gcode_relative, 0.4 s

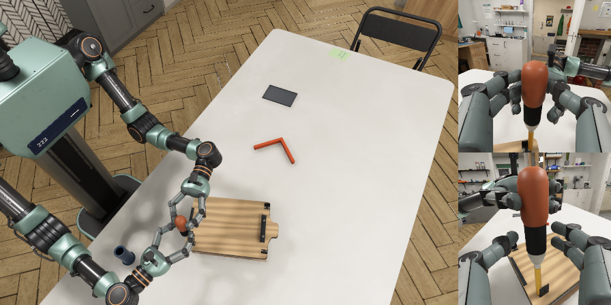R 632 -63 210, 13 99 -1, 99 -13 1, 43, tips 0 -31 145, 12 30 147, -12 30 147. L 632 -51 258, 21 -98 -4, -98 -21 0, 27, tips 0 22 145, 12 -23 146, -12 -23 146. Base. Camera 949 -234 1088, -32 46 -83, 86 51 -5

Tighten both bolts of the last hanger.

T1 G91 G1 X-0.1 Y-0.1 Z4.7 A0.0 B0.1 C-1.9 S43.6
T2 G91 G1 X0.2 Y-0.1 Z4.7 A-0.3 B-0.1 C-2.0 S12.7
